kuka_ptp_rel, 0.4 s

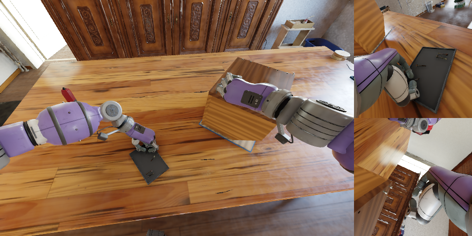R joints 78 65 -69 132 6 -24 -15, 523 -103 277, 97 7 -24, -7 100 1, 1, tips 18 35 107, 18 59 108, 6 43 74, -10 40 66. L joints 66 55 -70 93 104 -57 -63, 383 168 -2, -20 -6 -98, -8 100 -5, 0, tips 18 -36 105, 18 -59 108, 7 -43 73, -10 -40 66. Torso joints 432. Base. Head 8 53. Camera 159 11 547, 60 9 -79, 15 -99 0

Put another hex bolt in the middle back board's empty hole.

R: GRIP(1.5)
L: GRIP(0.5)
L: SET_thumb({thumb_x 0.0, thumb_y -5.8, thumb_z -1.0})
L: SET_index({index_x 1.0, index_y 6.6, index_z 0.1})
